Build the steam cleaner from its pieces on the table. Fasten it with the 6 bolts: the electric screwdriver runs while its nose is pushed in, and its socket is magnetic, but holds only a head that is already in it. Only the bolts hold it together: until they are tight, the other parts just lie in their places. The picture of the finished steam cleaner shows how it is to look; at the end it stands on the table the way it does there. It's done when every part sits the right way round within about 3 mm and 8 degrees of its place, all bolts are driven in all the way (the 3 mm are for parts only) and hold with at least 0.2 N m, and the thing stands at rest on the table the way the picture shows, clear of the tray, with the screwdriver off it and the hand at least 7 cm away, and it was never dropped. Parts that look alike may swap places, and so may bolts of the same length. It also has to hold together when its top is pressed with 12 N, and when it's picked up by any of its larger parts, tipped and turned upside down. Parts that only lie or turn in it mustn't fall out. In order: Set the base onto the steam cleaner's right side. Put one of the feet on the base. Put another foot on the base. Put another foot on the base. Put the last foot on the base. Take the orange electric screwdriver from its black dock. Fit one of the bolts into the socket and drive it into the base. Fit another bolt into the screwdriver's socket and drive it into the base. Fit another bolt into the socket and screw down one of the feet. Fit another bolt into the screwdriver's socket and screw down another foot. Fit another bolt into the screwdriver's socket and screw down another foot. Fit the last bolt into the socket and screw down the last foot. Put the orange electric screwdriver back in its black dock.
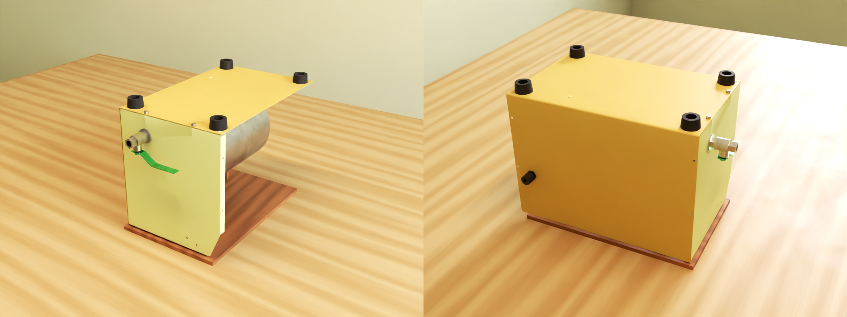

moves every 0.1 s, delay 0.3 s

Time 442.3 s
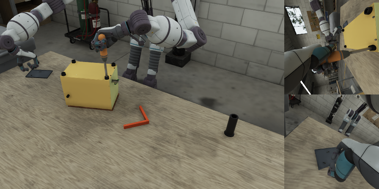C536 R322697600495600495576507565003t524541633i527575635m509554593e357613674 L445619504439547437573504432000t585383598i531461587m507460573e575637582

hold
L499504499
L499504499
hold
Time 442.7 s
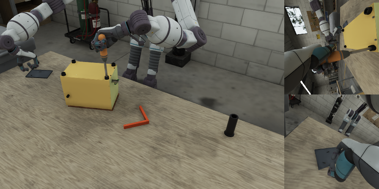C536 R322697600495600495576507565003t524541633i527575635m509554593e357613674 L445619504439547437573504432000t585383598i531461587m507460573e575637582

L499505499
hold
hold
hold
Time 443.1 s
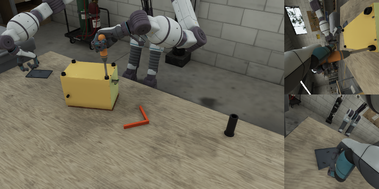C536 R322697600495600495576507565003t524541633i527575635m509554593e357613674 L445620504439547437573504432000t585383598i531461587m507460573e575637582

L499505499
hold
hold
R499503500
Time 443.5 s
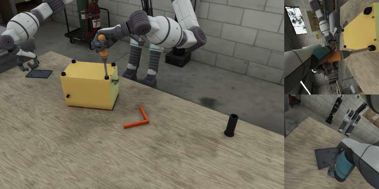C536 R322697600495600495576507565003t524541633i527575635m509554593e357613674 L445620504439547437573504432000t585383598i531461587m507460573e575637582

R497509502 L499505499
R495517504500499500500
R493523506
R494524505500499500500
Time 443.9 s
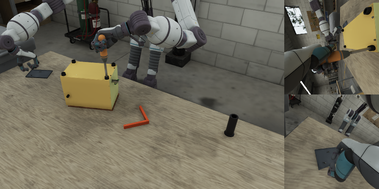C536 R322698600495600495576507565003t524541633i527575635m509554593e357613674 L445620504439547437573504432000t585383598i531461587m507460573e575637582

R497519503500499500500
R499512501 L499505499
R500508500
R500505499
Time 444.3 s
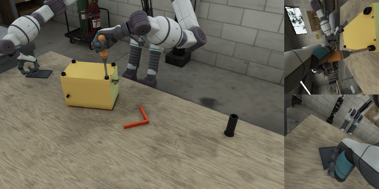C536 R320706602495600495575507566003t524541633i527575635m509554593e360616671 L445620504439547437573504432000t585383598i531461587m507460573e575638582

R500504499t500500501
L499506499
Ri500501501
Rt500499501
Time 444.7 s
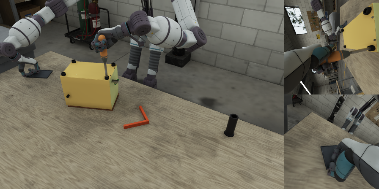C536 R319709602495600495574507566003t524541632i527575635m509554593e362617669 L445620504439547437573504432000t585383598i531461587m507460573e575638582

R500504500
hold
hold
Rt499499502
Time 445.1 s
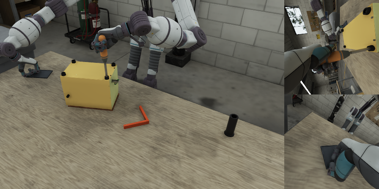C536 R319709602495600495574507566002t524542633i527575635m509554593e362617669 L446620504439547437573504432000t585383598i531461587m507460573e575638582

Rt500499502i499501502
Rt500500501i500499501
Rt500504500i500496500
Ri501495500
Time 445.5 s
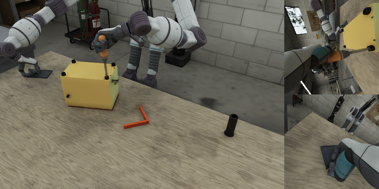C536 R319709602495600495574507566002t524542633i527575635m509554593e362617669 L446620504439547437573504432000t585382598i531461587m507460573e575638582

Rt500504500i501495500
Rt500503501i500496501
Rt500503500i500496501
R499501499t500504500i500497501
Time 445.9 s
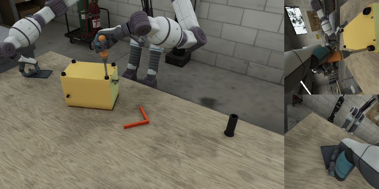C536 R319709603495600495574507566000t524545633i527571635m509554593e362617669 L446620504439547437573504432000t585382598i531461587m507460573e575638582

R499504499t500504500 L498506499
Rt500501499i500499500
Rt501502498i501497499m500500497
Rt501504497i501496498m500499496
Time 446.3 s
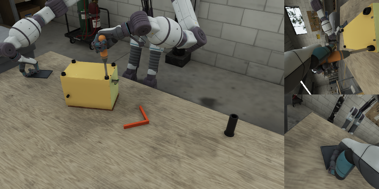C536 R320709603495600495574507566000t524548633i528566635m509554593e362617669 L446620504438547437573504432000t585382598i531461587m507460573e575638582

Rm500500496
R499503499t500502499i500498499m500500496
R499501499m500500496
R499499499m500500496
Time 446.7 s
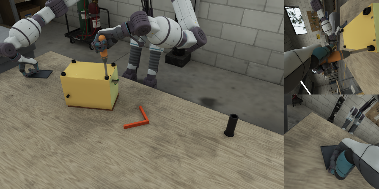C536 R320710602495600495574507566000t524549633i528565634m509554590e362617669 L446620504439547437573504432000t585382598i531461587m507460573e575638582

R500495500m500501497e495494504
R500490500m500501499 Le498507506
R500486500t500503499
R501487500t501503499m500500499
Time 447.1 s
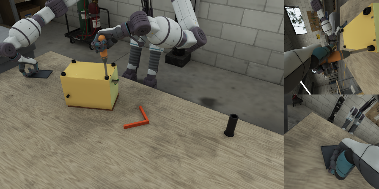C536 R319709602495600495574507566000t524549633i528565634m509554585e362617669 L445620504439547437573504432000t585382598i531461587m507460573e575638582

R499491499t501504498i501497498m500500498
Ri501496498m500501497
Rm500501497
hold
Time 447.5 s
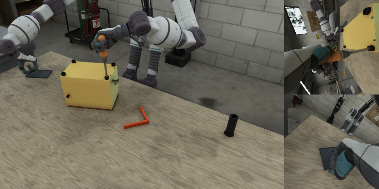C536 R319704603495600495574507566000t524549633i528565635m509555584e359614673 L445620504439547437573504432000t585382598i531461587m507460573e574638583

Rm500500498
hold
hold
hold
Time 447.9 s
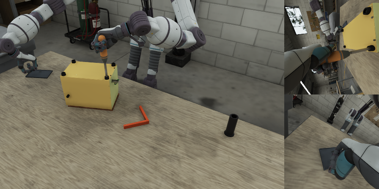C536 R319703602495600495574507566000t524549633i528565634m509556580e358614673 L445620504439547437573504432000t585382598i531461587m507460573e574638583

hold
hold
hold
hold
